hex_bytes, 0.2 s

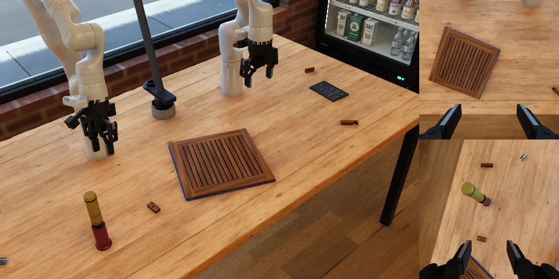R -336 748 963, 3 96 -28, -78 19 59, 58. L 134 701 1239, 0 100 0, 79 0 62, 85. Camera 1770, -2 61 80, 100 4 0

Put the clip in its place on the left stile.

8E387F8AA8468359C7609800801800800800800000
